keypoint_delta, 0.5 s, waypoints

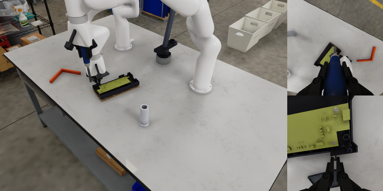R -262 777 1023, 0 100 0, -92 0 -39, 6. L -261 522 886, 0 100 1, -94 -1 35, 34. Camera 818, 0 66 75, 100 0 0

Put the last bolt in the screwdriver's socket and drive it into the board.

R498497541496500486505500514 L500499500531500488468500512
